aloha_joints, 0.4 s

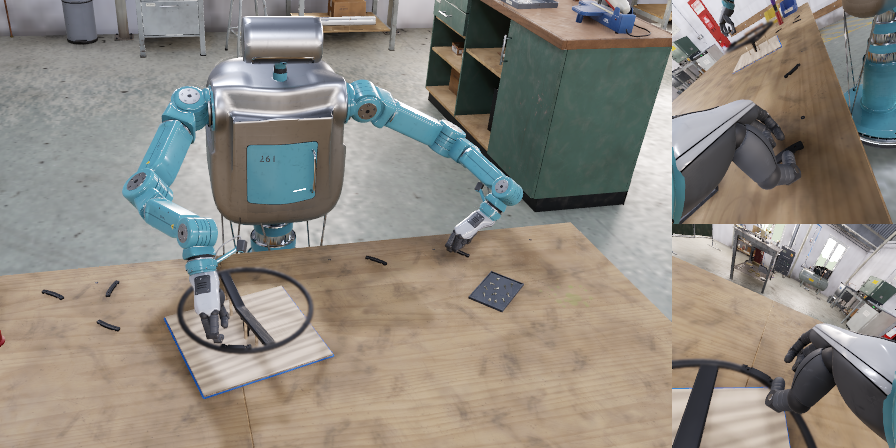R joints 75 28 -52 65 40 -60 50, 736 -229 129, 15 26 -96, 96 -27 8, 17, tips 17 25 106, 17 69 107, 6 44 74. L joints -2 63 11 82 104 -87 -73, 341 475 8, -23 -11 -97, -46 89 1, 12, tips 17 -28 106, 18 -66 107, 6 -44 74. Torso joints 234. Base. Camera 1862 -316 1093, -82 23 -52, 24 97 5
[-0.033, 1.104, 0.192, 1.428, 1.811, -1.519, -1.275, 0.12, 0.017, -0.028, 0.106, 0.018, -0.066, 0.107, 0.006, -0.044, 0.074, 1.303, 0.493, -0.902, 1.136, 0.703, -1.052, 0.873, 0.17, 0.017, 0.025, 0.106, 0.017, 0.069, 0.107, 0.006, 0.044, 0.074, 0.234, 0.000, 0.000, 0.000]

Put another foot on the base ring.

[-0.016, 1.086, 0.166, 1.402, 1.801, -1.518, -1.307, 0.12, 0.017, -0.028, 0.106, 0.018, -0.066, 0.107, 0.006, -0.044, 0.074, 1.303, 0.495, -0.902, 1.139, 0.704, -1.054, 0.872, 0.18, 0.017, 0.025, 0.106, 0.017, 0.069, 0.107, 0.006, 0.044, 0.074, 0.234, 0.000, 0.000, 0.000]
